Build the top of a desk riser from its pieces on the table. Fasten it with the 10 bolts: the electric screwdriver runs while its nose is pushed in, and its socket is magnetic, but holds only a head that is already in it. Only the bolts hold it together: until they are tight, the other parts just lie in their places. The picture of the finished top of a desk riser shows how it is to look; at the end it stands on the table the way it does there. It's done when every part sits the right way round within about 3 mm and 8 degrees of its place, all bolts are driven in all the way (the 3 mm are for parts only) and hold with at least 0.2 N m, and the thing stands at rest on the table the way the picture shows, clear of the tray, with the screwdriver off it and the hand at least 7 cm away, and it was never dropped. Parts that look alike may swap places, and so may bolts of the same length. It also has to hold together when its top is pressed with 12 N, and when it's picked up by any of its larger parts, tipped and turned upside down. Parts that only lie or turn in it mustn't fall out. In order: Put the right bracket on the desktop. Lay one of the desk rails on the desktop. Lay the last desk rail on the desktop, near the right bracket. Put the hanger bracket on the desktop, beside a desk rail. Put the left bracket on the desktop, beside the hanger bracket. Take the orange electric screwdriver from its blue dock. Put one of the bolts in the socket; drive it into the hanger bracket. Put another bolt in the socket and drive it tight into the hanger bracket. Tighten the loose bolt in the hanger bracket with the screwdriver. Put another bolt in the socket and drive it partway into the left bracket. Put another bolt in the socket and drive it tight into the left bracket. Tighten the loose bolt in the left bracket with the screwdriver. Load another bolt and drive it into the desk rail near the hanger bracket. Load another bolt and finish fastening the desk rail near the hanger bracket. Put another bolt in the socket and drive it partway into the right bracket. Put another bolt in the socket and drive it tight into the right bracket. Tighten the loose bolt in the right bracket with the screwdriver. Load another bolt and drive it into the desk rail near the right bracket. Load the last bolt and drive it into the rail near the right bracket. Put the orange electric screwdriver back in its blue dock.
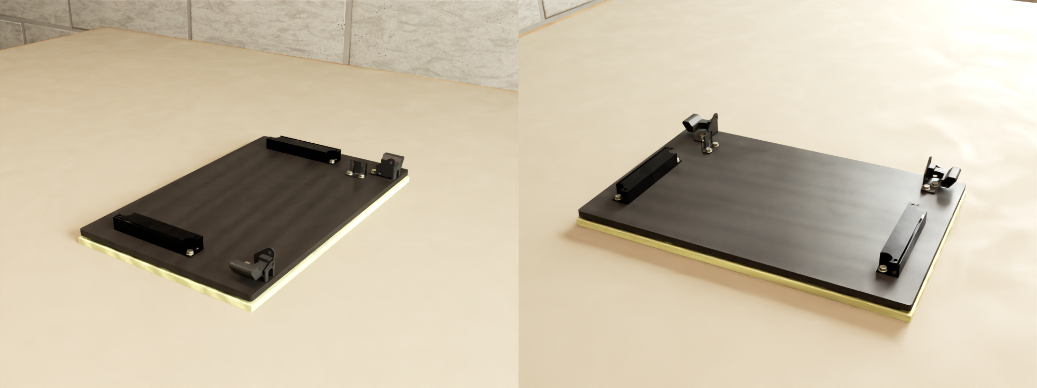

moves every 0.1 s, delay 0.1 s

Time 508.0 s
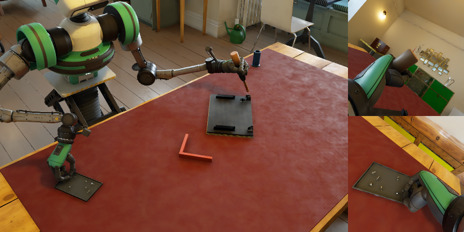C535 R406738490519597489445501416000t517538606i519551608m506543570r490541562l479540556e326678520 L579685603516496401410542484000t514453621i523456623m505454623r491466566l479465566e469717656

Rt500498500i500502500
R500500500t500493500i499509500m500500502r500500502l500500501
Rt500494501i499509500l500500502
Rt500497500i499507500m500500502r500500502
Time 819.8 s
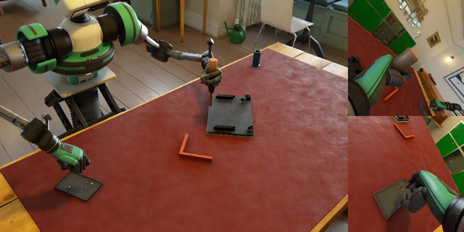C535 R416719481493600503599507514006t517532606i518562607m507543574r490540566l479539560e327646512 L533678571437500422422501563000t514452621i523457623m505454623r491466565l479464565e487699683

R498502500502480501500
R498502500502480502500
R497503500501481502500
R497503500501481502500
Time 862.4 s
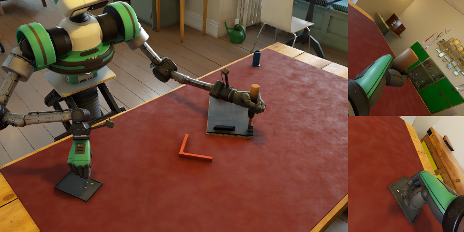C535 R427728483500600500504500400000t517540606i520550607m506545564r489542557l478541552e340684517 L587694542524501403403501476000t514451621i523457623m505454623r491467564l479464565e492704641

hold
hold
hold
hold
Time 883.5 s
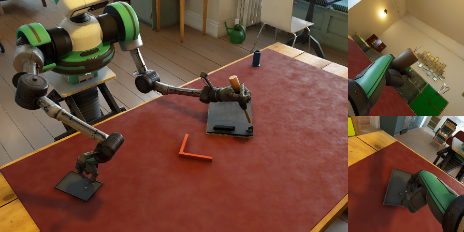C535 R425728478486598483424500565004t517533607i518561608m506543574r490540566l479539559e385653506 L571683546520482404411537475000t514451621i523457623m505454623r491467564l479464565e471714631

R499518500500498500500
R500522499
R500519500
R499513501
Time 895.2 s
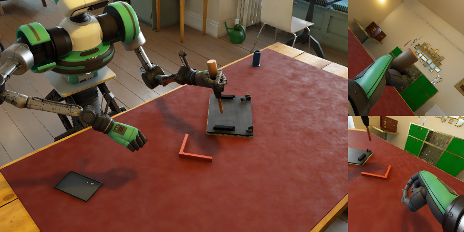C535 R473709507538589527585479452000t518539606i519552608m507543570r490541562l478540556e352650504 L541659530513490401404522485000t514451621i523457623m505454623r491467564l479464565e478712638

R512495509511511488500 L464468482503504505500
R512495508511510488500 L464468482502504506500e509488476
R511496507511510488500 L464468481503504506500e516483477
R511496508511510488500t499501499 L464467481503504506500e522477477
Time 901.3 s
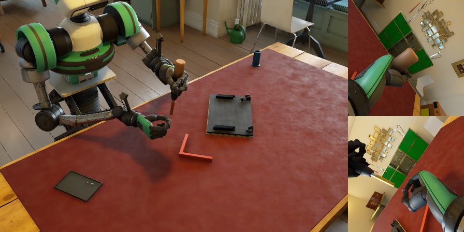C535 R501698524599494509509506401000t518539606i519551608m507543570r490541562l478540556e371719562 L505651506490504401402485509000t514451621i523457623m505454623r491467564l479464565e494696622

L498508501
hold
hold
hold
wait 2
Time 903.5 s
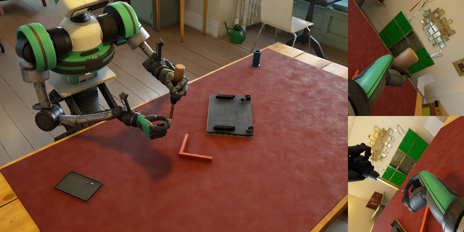C535 R501698524599494509509506401000t517539606i519551608m507543570r490541562l478540556e371719562 L504654506490505401402485510000t514451621i523457623m505454623r491467564l479464565e493698624

hold
hold
hold
Rt500501499
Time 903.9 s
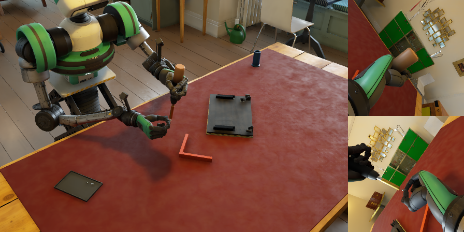C535 R501698524599494509509506401000t518539606i519551608m507543570r490541562l478540556e371719562 L504654506490505401402485510000t514451621i523457623m505454623r491467564l479464565e493698624

hold
hold
Ri500498499
hold
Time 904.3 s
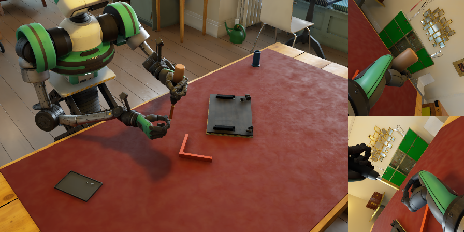C535 R501698524599494509509506401000t518539606i519551608m507543570r490541562l478540556e371719562 L504654506490505401402485510000t514451621i523457623m505454623r491467564l479464565e493698624

hold
Rt500502499
R500498500
R500495500500497500500
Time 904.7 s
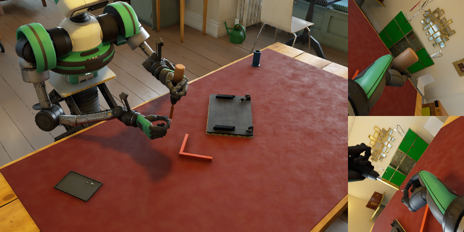C535 R501698524599494509509506401000t517539606i519551608m507543570r490541562l478540556e371719562 L504654506490505401402485510000t514451621i523457623m505454623r491467564l479464565e493698624

R501494500501496500500
R500495500
R500497500500499499500
R500498501
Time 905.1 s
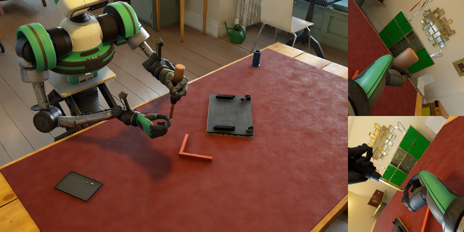C535 R501696524599493512513507401000t517539606i519551608m507543570r490541562l478540556e371718558 L504654506490505401402485510000t514451621i523457623m505454623r491467564l479464565e493698624

hold
R500498500
hold
hold
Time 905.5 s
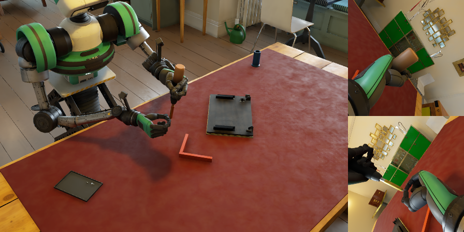C535 R502696524599493513513506401000t517539606i519551608m507543570r490541562l478540556e371718558 L504654506490505401402485510000t514451621i523457623m505454623r491467564l479464565e493698624

R500498500t501502499
hold
hold
R500498501
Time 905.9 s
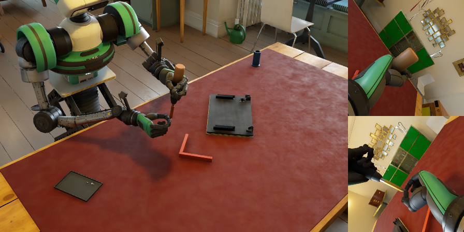C535 R502695524599493513513506401000t517539606i519551608m507543570r490541562l478540556e371718558 L504654506489505401402485510000t514451621i523457623m505454623r491467564l479464565e494698624

hold
R500497500
hold
hold
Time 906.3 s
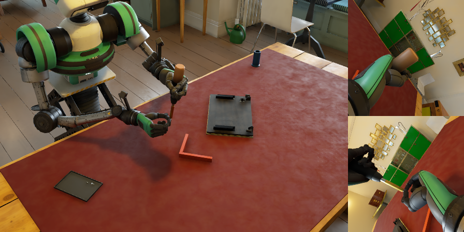C535 R502695524599493513513506401000t518539606i519551608m507543570r490541562l478540556e371718558 L504654506490505401402485510000t514451621i523457623m505454623r491467564l479464565e494698624

R500498501
hold
R500499501
R499502501 L499500500
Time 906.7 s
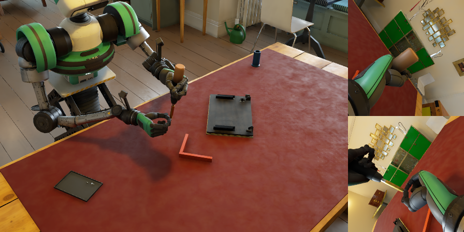C535 R502695524599493513513506401000t518539606i519552608m507543570r490541562l478540556e371718558 L504654506489505401402485510000t514451621i523457623m505454623r491467564l479464565e494698624

R499504500
R499506500
R499505500
hold
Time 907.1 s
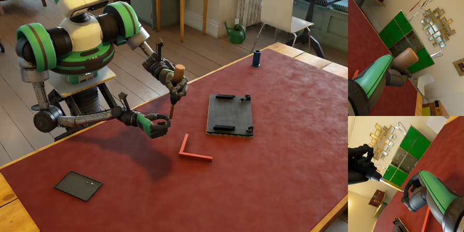C535 R501697524599493513513506401000t518539606i519551608m507543570r490541562l478540556e371719559 L504654506489505401402485510000t514451621i523457623m505454623r491467564l479464565e493698624

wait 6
Rt500502499
hold
Li496511494
hold
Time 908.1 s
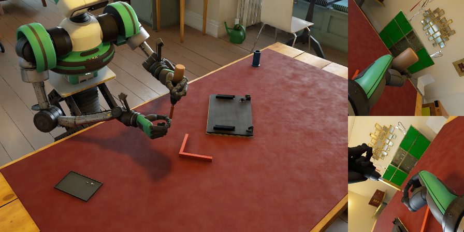C535 R501697524599493513513506401000t518539606i519551608m507543570r490541562l478540556e371719559 L504654506490505401402485510000t514451621i523457623m505454623r491467564l479464565e493698624

hold
Li496512494
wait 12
Lt494485492
hold
Li496511494
hold
hold
hold
hold
hold
hold
hold
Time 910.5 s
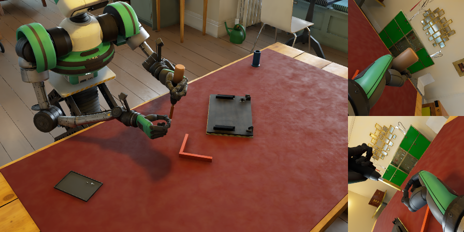C535 R501697524599493513513506401000t518539606i519551608m507543570r490541562l478540556e371719559 L504654506490505401402485510000t514451621i522457623m505453623r491467564l479464565e493698624

L501498501
L505494502500498502500
L510489503499496504500
L513487504499495506500
R499500501 L514488504499495506500
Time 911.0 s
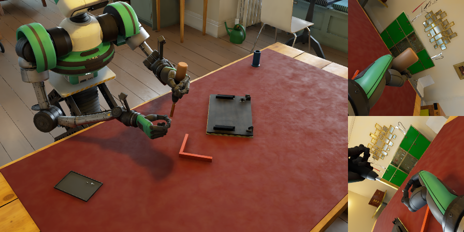C535 R501697524599493513513506401000t518539606i519551608m507543570r490541562l478540556e371719559 L507651507493503400402481506000t514451621i522457623m505453623r491467564l479464565e493698623

L510496503499496505500e501498499
Re499499496 L504504502499498503500
L499510502
L497511501
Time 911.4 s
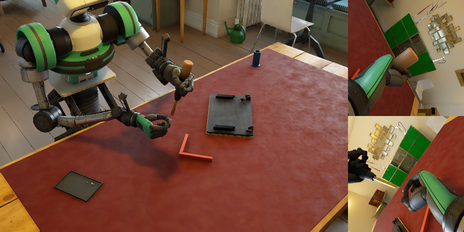C535 R501697524599493513513506401000t518539606i519551608m507543570r490541562l478540556e370719559 L511651508497500400403475503000t514451621i522457623m505453623r491467564l479464565e493697622

R500499500 L497507501
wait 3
L500499500
hold
hold
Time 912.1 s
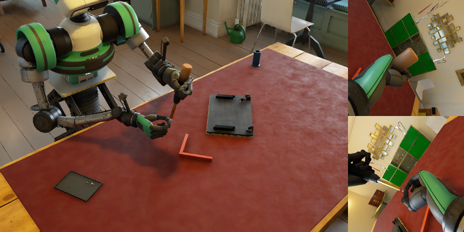C535 R501697524599493513513506401000t518539606i519551608m507543570r490541562l478540556e370718558 L510654508497500400403475503000t514451621i522457623m505453623r491467564l479464565e492699624

hold
hold
Li496510495
hold
hold
Li496509496
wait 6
R500498500500498500500
R501496499501496500500
R501495499502495500500
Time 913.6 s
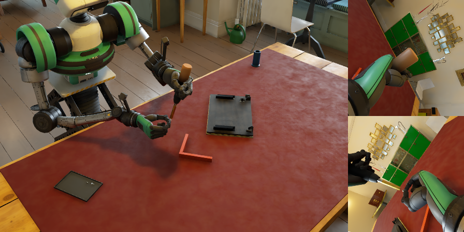C535 R501697524599493514514506401000t518539606i519551608m507543570r490541562l478540556e370718557 L510654508497500400403475503000t514451621i523456623m505453623r491467564l479464565e492699624

R501496499502495500500
R500497500501496500500
R500497500
hold
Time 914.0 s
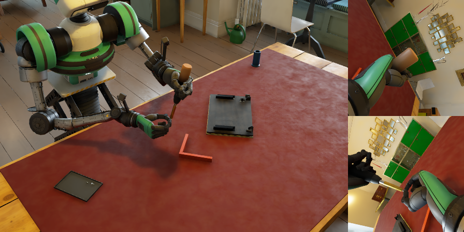C535 R502695524598492520521509403000t518539606i519551608m507543570r490541562l478540556e369716551 L510654508497500400403475503000t514451621i523456623m505453623r491467564l479464565e492699624

Li496510495
R500499500
R500498500 Li496511494
Li495514493
hold
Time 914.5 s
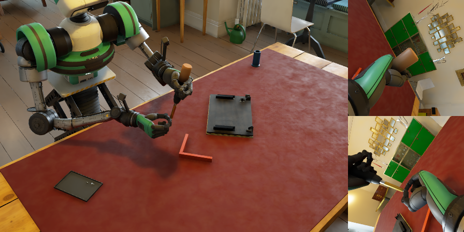C535 R502695524598492520521509403000t518539606i519551608m507543570r490541562l478540556e369716550 L510654508497500400403475503000t514452621i521456623m505453623r491467564l479464565e492699624

R500499501 Li496512494
R500498501 Li496508496
hold
hold
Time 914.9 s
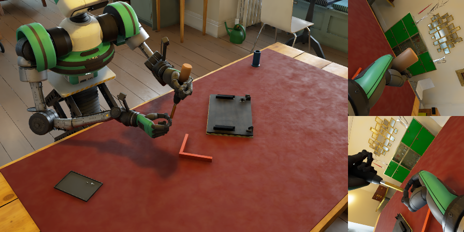C535 R502695524598492520521509403000t518539606i519551608m507543570r490541562l478540556e369716550 L510654508497500400403475503000t514452621i523457623m505453623r491467564l479464565e492699624

Li496506497
hold
hold
R499501500 Li495512494
R499502500499501500500 Li495514493
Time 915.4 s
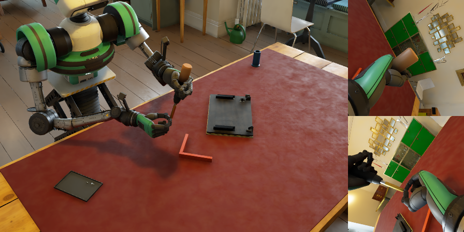C535 R502695524598492520521509403000t517539606i519551608m507543570r490541562l478540556e369716550 L510654508497500400403475503000t514451621i522456623m505453623r491467564l479464565e492699624

R499501500499503500500 Li496512494
R499500501499503500500 Li496508496
R499499501499503500500
Li496510495
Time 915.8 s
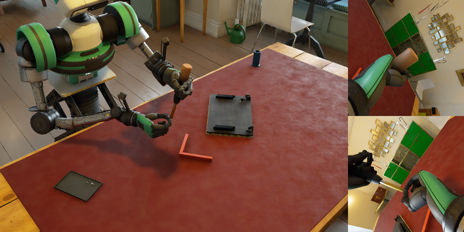C535 R502695524598493517518507402000t518539606i519551608m507543570r490541562l478540556e370717553 L510654508497500400403475503000t514451621i523457623m505453623r491467564l479464565e492699624

R500498500500501500500 Li496508496
hold
R501497501 Li496510495
hold
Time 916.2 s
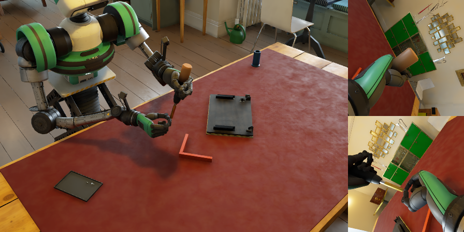C535 R502695524598493516516507402000t517539606i519551608m507543570r490541562l478540556e370717554 L510654508497500400403475503000t514451621i522457623m505453623r491467564l479464565e492699624

hold
R499500500
R499502500
R499502500500502500500
R499501501499503500500
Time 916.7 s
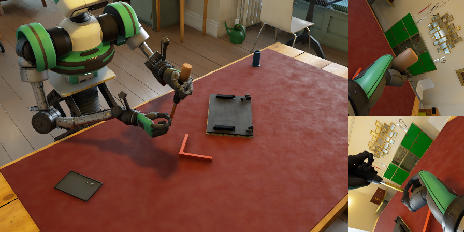C535 R502695524598493516516507402000t518539606i519552608m507543570r490541562l478540556e371717554 L510654508497500400403475503000t514451621i522457623m505453623r491467564l479464565e492699624

R499500501499503500500
R499500501499503500500
R500499500
R500499500500501500500
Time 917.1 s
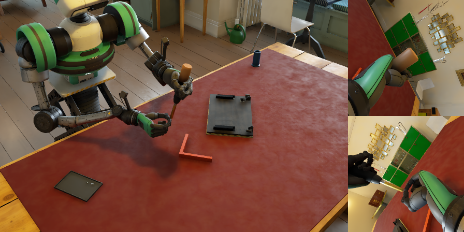C535 R502695524599493512512506401000t518539606i519552608m507543570r490541562l478540556e372718558 L510654508497500400403475503000t514451621i522457623m505453623r491467564l479464565e492699624

R500498500
R500498501
hold
R500498501
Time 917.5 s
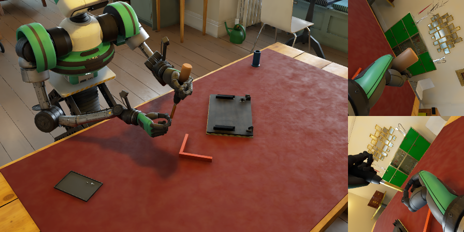C535 R502695524599493511511506401000t517539606i519551608m507543570r490541562l478540556e372718559 L510654508497500400403475503000t514451621i522457623m505453623r491467564l479464565e492699624

R499500500
R498503500
R498505500
R498506501
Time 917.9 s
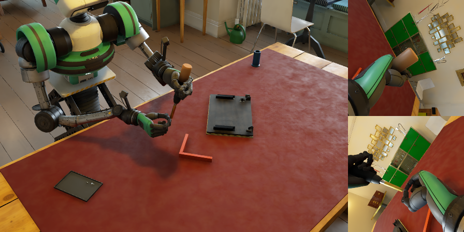C535 R502696524599493511512506401000t518539606i519551608m507543570r490541562l478540556e372719559 L510654508497500400403475503000t514451621i522457623m505453623r491467564l479464565e492699624

hold
R499501501t500501500
hold
R500500500
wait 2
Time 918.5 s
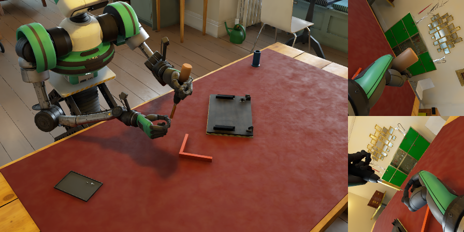C535 R502697524599493511512506401000t518540606i519551607m507543570r490541562l478540556e371719560 L510654508497500400403475503000t514451621i522457623m505453623r491467564l479464565e492699624

hold
hold
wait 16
R498499500
R491500500t500499500i500501500m500500501r500500501l501499501
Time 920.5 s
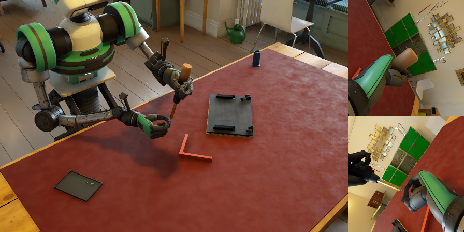C535 R502697524599493511512506401000t518540606i519551607m507543570r490541562l478540556e371719560 L510654508497500400403475503000t514451621i522457623m505453623r491467564l479464565e492699624

R483502498500500501500t500502500i500500501m499500504r500499504l501499503e483500495
R474505494499500505500i500498499
R468506490499500509500t501508496i502492495m500500501r500500501l500500501 L500499501
R468507487499500514500t502514491i503486490m500500497r500500497l500500498e465487463 L507499504501499500500
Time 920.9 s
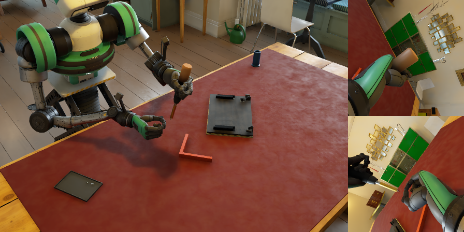C535 R495698523599496511511506401000t518540606i519551608m506543573r490540565l479539559e365719558 L510654508497500400403475503000t514451621i522457623m505453623r491467564l479464565e492699624

R472507486498500517500t503518487i504483486 L516500508501498499500
R474507485498500519500i504484488m500500497r500500497l501500497 L529500514501497497500
R474508485498500519500m500500497r500500497e477476464 L537501518501497496500e513496521
R474507485498500519500t503518488m500500497l501501498 L543501522501496496500
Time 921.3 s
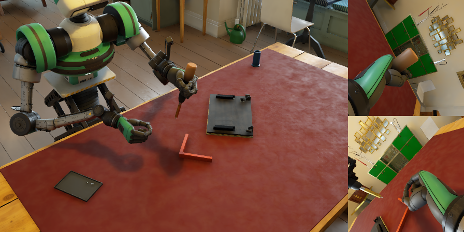C535 R481703516597522510509506401000t518541606i519550607m506543570r490540562l479539556e349710539 L519654512500501400403478500000t514451621i522457623m505453623r491467564l479464565e495699629

R474507484498500519500m500500497r500501497l500500498 L545502522501495496500e514494525
R475507484498500519500m500500497l500500498 L546504523501495495500
R475508484498500519500t502517489i503486489m500500497r500501497l500500498 L546506523501495495500
R475508485498500519500m500501498r500501498l500501498 L545511522501496496500e507497524
